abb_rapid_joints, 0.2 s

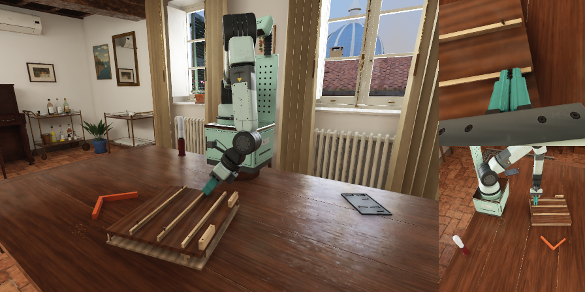R joints -33 55 5 120 -63 43 -7, 340 75 65, 14 -59 -80, -97 -24 1, 6. Camera 928 534 406, -80 -55 -24, -57 82 -1
MoveAbsJ [-33.1,54.7,5.0,119.6,-62.7,43.3,-6.7], vmax, fine, tool0;
g_MoveTo 6.0;

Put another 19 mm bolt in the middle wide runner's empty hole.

MoveAbsJ [-33.1,55.0,4.9,119.5,-62.8,43.2,-6.5], vmax, fine, tool0;
g_MoveTo 3.5;
